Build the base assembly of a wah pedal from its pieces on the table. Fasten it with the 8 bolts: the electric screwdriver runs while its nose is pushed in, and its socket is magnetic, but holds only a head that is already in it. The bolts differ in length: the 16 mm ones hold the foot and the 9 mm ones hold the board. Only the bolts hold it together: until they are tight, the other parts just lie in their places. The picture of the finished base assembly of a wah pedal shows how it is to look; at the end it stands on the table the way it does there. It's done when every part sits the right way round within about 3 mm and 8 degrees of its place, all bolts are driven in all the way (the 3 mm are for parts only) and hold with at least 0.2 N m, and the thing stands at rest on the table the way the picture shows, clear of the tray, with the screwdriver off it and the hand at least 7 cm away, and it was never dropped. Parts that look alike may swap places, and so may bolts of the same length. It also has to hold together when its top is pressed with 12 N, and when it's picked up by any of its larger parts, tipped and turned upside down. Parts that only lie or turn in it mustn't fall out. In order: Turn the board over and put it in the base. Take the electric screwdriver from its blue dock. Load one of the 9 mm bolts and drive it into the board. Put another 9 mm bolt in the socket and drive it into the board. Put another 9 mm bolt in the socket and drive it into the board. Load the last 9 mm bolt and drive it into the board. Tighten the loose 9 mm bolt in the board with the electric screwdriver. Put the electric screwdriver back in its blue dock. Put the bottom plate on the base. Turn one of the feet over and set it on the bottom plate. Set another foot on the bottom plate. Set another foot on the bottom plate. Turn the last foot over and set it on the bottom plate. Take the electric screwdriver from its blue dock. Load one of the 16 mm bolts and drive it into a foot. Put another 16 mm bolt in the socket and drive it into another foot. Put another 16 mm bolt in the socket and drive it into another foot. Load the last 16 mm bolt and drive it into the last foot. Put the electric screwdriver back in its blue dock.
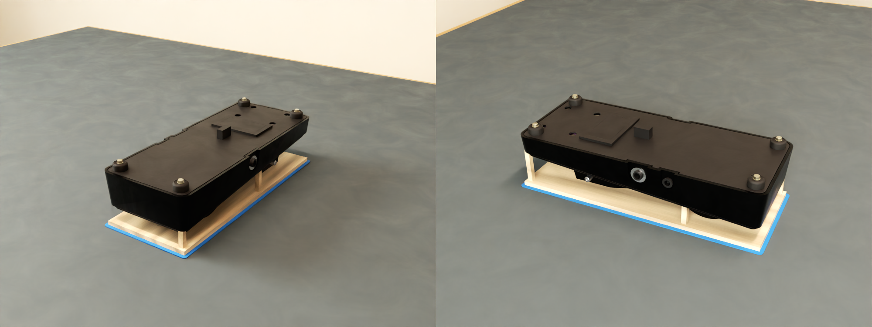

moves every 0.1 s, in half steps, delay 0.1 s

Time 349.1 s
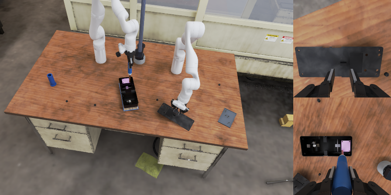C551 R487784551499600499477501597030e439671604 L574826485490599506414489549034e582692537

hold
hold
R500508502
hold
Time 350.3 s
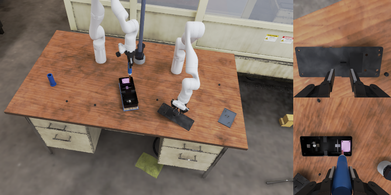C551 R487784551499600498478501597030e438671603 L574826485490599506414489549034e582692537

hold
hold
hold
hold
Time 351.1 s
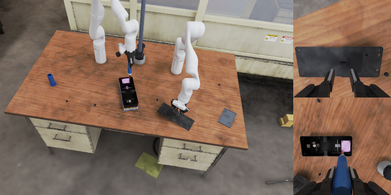C551 R487784551499600498478501597030e438671603 L574826485490599506414489549034e582692537

hold
hold
hold
hold
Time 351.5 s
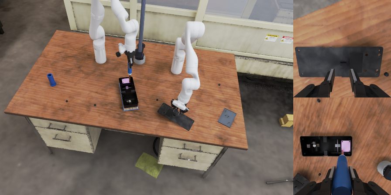C551 R487784551499600498478501597030e438671603 L574826485490599506414489549034e582692537

hold
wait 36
R500500502
R500488504
R497480514
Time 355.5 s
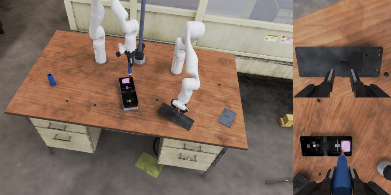C551 R487783551499600498478501597030e438671604 L574826485490599506414489549034e582692537

R494476530
R493476540
R491488537
R494498530
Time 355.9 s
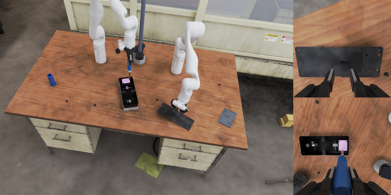C551 R486780557499600498478501597030e434670609 L574826485490599506414489549034e582692537

R495506518
R497506510
hold
hold
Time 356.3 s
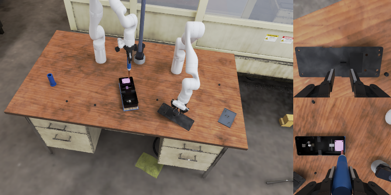C551 R485781561499600498478501597030e433669610 L574826485490599506414489549034e582692537

R500500500
hold
hold
hold
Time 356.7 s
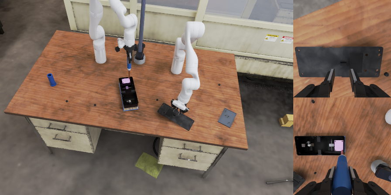C551 R485781561499600498477501597030e433669610 L574826485490599506414489549034e582692537

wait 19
R498500498
R496500496502500500500
R496502498
hold
hold
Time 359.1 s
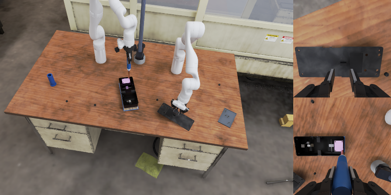C551 R485781560499600499478500597030e433670610 L574826485490599506414489549034e582692537

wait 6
R500502500
R500506500
R500510500
R500512500
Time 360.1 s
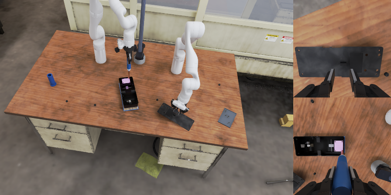C551 R485782560499600499478501597030e433670609 L574826485490599506414489549034e582692537

hold
hold
hold
R498506502
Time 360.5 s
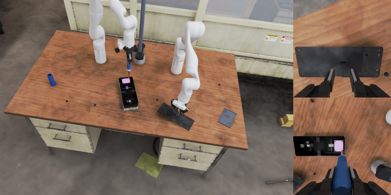C551 R485783560499600499477500597030e433670609 L574826485490599506414489549034e582692537

hold
R498508500
hold
R498508498
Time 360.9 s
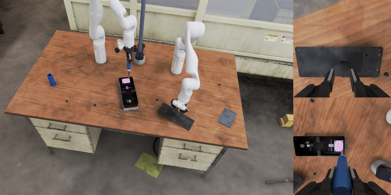C551 R485783560499600499477501597030e433670609 L574826485490599506414489549034e582692537

R500508498
hold
R500508502
R500508502
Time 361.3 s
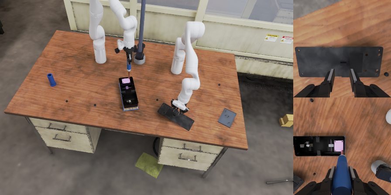C551 R485783560499600500477500597030e434670609 L574826485490599506414489549034e582692537

R500508502
R498508502
hold
hold
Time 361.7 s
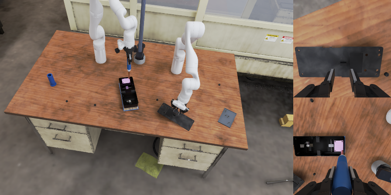C551 R485783560499600499477501597030e433670609 L574826485490599506414489549034e582692537

R498510500
hold
R498508500
R500508500
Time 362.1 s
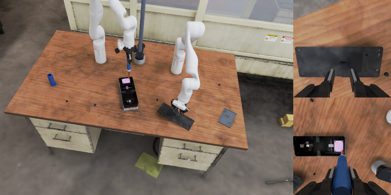C551 R485783560499600499477501597030e433670609 L574826485490599506414489549034e582692537

hold
hold
hold
hold
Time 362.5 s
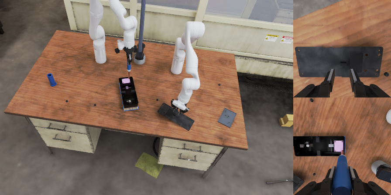C551 R485784560499600499477500597030e434670609 L574826485490599506414489549034e582692537

R498510500
hold
hold
hold
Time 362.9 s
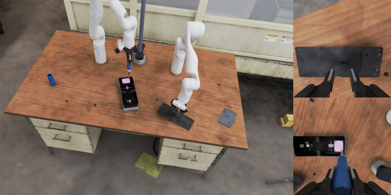C551 R485784560499600499477500597030e434670609 L574826485490599506414489549034e582692537

hold
hold
hold
hold
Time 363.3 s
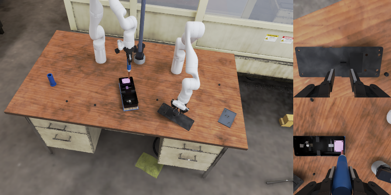C551 R485784560499600499477500597030e434670609 L574826485490599506414489549034e582692537

hold
hold
hold
hold
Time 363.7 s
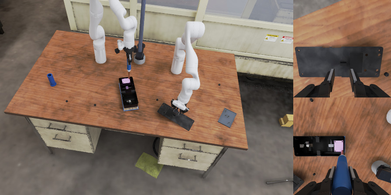C551 R485784560499600499477500597030e434670609 L574826485490599506414489549034e582692537

hold
hold
hold
Re497502490
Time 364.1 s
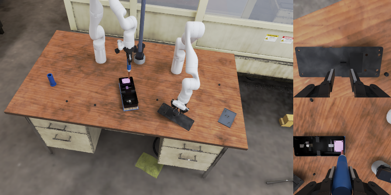C551 R485784560499600499477500597030e434670609 L574826485490599506414489549034e582692537

hold
hold
hold
hold
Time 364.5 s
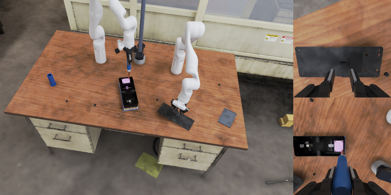C551 R485784560499600499477500597030e433670608 L574826485490599506414489549034e582692537

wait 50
R498504502
R494488502
R482472499500496500500
R456464497500492502500
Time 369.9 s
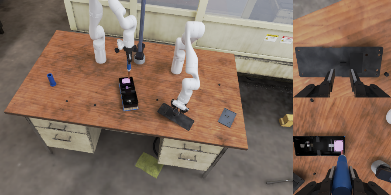C551 R483781560499600499476500597030e431669609 L574826485490599506414489549034e582692537

R434462491500486500500
R413476490500482500500
R403484489500482500500
R400488491500482500500
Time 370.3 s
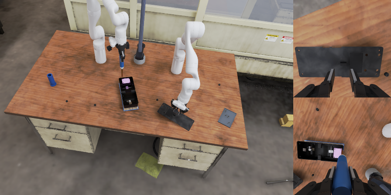C551 R469776559499600499467500594030e425668615 L574826485490599506414489549034e582692537

R402488493500480500500
R402488493500480502500
R404488491500482502500
R407490489500482502500
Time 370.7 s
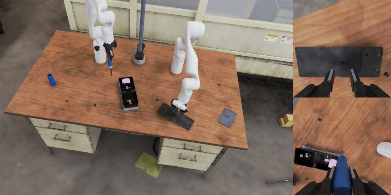C551 R449774557500600499454500589030e418668623 L574826485490599506414489549034e582692537

R408492491500482502500
R408492491500482500500
R409492489498482500500
R410492492500482502500
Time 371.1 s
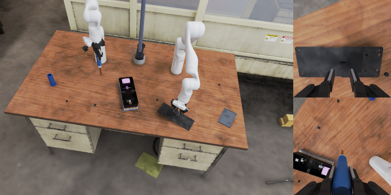C551 R429773555500600499442500582030e417668628 L574826485490599506414489549034e582692537

R412490494500482502500
R412488492500482500500
R412488492500482500500
R412492492500482502500
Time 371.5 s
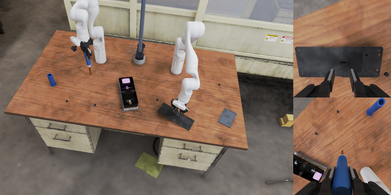C551 R408770553500600500430500572030e417668628 L574826485490599506414489549034e582692537

R412494492498482502500
R412492492500484500500
R412490492500484500500
R410490494500482502500
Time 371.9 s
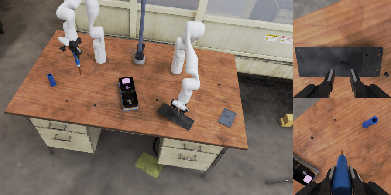C551 R390769551500600500422501562030e418668621 L574826485490599506414489549034e582692537

R408492493498482502500e491502461
R406492493500482502500
R404492495500480500500e471506456
R400490495500480500500
